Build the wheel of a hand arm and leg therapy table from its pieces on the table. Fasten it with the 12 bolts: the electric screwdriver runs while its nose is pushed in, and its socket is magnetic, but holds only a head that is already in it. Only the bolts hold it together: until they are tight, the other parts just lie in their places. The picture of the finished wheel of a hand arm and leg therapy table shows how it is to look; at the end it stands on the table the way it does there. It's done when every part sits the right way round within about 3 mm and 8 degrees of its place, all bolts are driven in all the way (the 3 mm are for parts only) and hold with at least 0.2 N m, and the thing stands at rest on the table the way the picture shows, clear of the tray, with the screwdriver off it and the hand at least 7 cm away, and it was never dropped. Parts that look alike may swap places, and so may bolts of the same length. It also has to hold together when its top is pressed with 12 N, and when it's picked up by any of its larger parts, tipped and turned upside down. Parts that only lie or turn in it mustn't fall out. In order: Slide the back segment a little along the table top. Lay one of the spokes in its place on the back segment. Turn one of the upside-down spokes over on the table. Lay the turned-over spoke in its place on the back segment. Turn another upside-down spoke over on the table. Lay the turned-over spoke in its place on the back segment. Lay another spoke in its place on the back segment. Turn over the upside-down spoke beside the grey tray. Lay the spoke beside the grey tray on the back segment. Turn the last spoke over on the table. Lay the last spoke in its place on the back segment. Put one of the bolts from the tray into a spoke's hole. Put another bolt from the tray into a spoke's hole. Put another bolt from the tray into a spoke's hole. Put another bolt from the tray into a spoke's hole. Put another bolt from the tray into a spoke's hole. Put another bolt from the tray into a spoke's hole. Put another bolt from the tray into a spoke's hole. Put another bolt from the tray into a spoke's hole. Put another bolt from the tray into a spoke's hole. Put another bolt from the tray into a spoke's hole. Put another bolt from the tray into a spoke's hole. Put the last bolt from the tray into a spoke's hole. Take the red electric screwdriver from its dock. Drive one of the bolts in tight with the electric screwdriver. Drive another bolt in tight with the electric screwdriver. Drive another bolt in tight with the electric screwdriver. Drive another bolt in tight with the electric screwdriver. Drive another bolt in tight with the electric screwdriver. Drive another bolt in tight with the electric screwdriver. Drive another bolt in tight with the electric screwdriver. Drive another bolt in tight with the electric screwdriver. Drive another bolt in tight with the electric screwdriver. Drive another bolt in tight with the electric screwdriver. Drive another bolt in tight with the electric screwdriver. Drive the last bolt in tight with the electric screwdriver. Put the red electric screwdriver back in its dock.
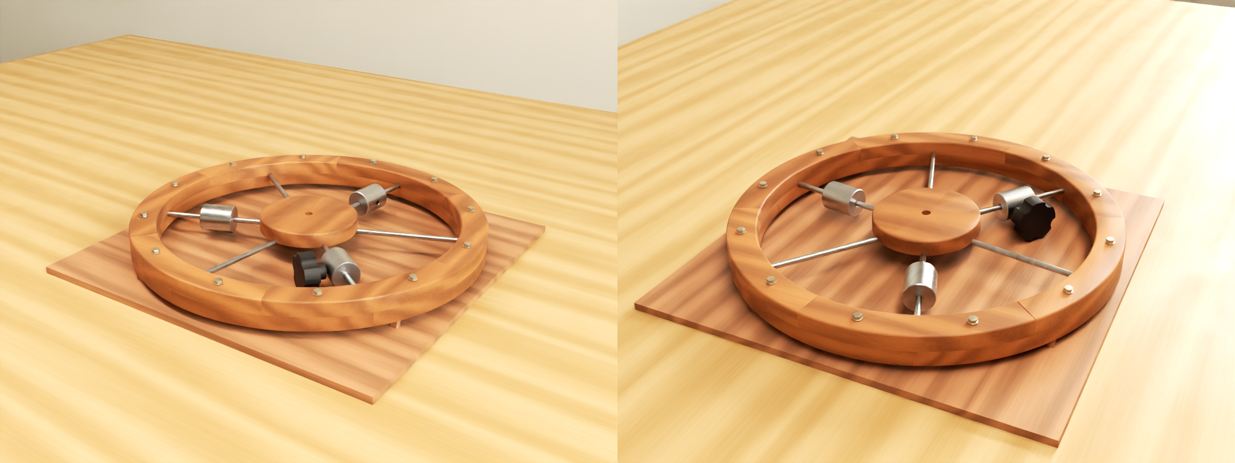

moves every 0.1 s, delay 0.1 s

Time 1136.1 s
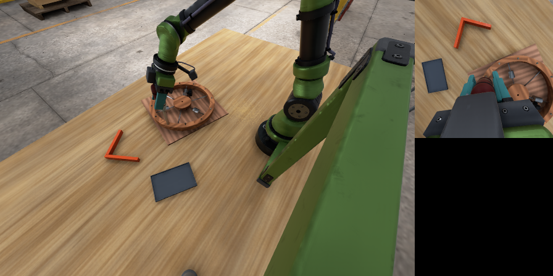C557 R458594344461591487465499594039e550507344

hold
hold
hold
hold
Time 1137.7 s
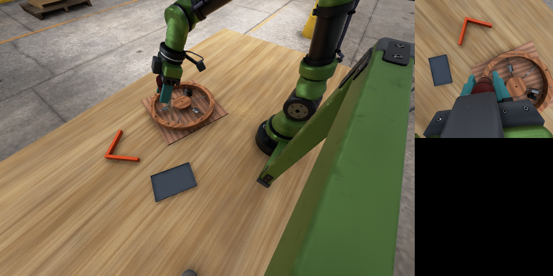C557 R468586344460591487465498594039e561503337

R526496496500500499500
R517500498
R509501499
hold
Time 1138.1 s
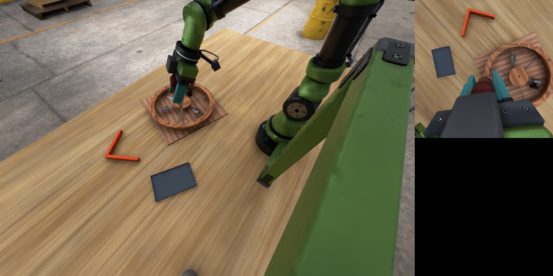C557 R476585343461591487465499594039e568502332

hold
hold
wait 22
R501503501
R502508502
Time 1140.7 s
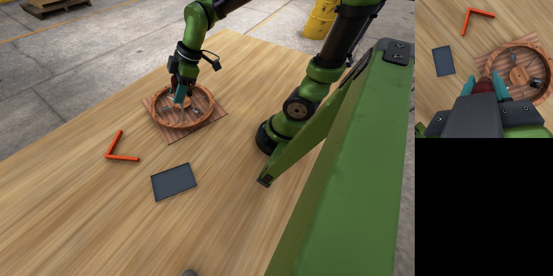C557 R476586343461591487465499594039e568502333

R502511502
R502512501
R501510500
R500508500
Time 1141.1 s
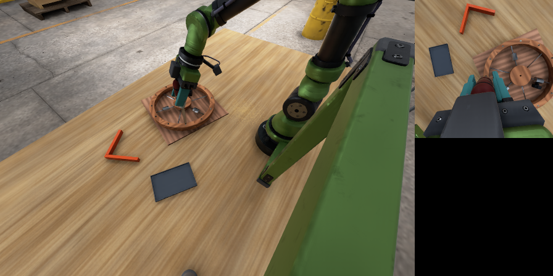C557 R477591343461591487465499594039e566502334

R500507499
R501507499
R501508499
R501507500500500500500
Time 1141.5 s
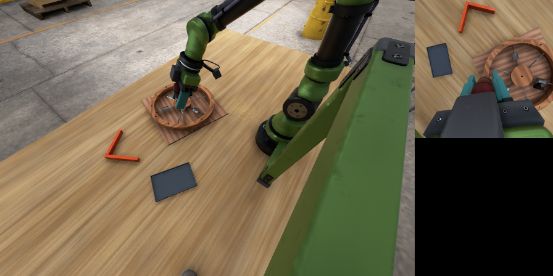C557 R477593343461591487465499594039e565502335

R501507500
hold
hold
R501507500
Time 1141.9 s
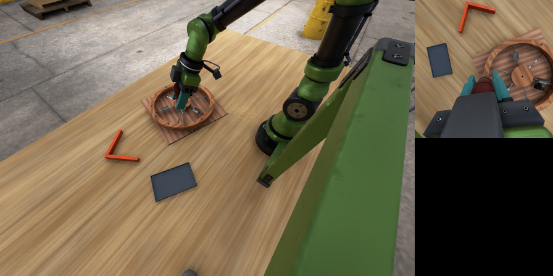C557 R477593343461591487465499594039e565502335

R501508500
hold
hold
hold
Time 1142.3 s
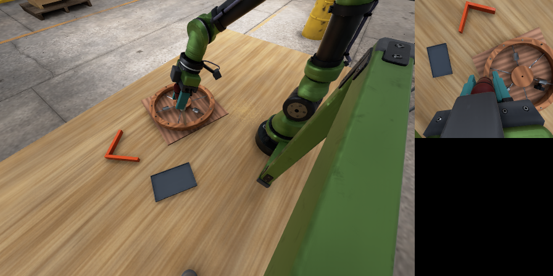C557 R477593343461591487465499594039e565502335

R500507500
R500507499
R500507499
hold
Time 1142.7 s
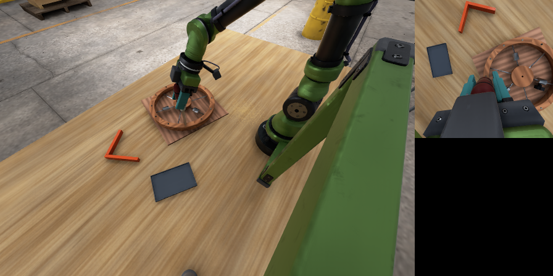C557 R477593343461591487465499594039e565502335

hold
R500508499
hold
hold
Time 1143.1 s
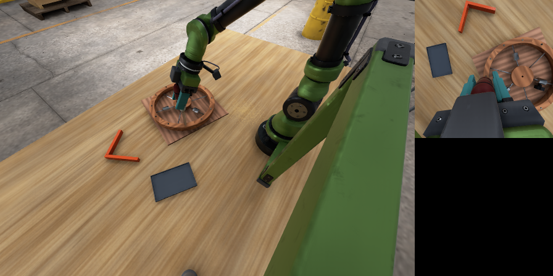C557 R476593343461591487465499594039e565502335

R501507500
hold
hold
R500507499
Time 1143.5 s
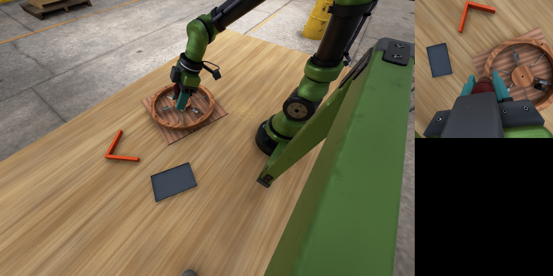C557 R477593343461591487465499594039e565502335

hold
hold
R500508500
hold
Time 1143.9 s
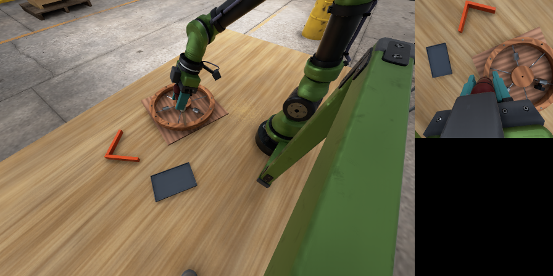C557 R476593343461591487465499594039e565502335

hold
R501507499
hold
hold
